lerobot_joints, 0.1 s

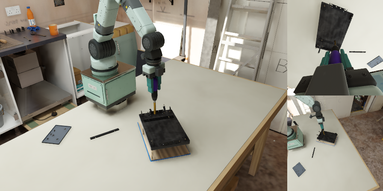R joints 8 20 1 115 1 45 1, 414 -82 284, 1 0 -100, -15 -99 -1, 34. Camera 1074 -874 838, -59 64 -50, 75 66 -3
{"j1.pos": 8.0, "j2.pos": 20.2, "j3.pos": 0.7, "j4.pos": 115.0, "j5.pos": 0.6, "j6.pos": 44.5, "j7.pos": 1.2, "grip.pos": 36}

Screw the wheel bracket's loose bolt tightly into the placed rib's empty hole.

{"j1.pos": 5.7, "j2.pos": 16.7, "j3.pos": -1.7, "j4.pos": 122.3, "j5.pos": 1.1, "j6.pos": 41.3, "j7.pos": 11.2, "grip.pos": 26}
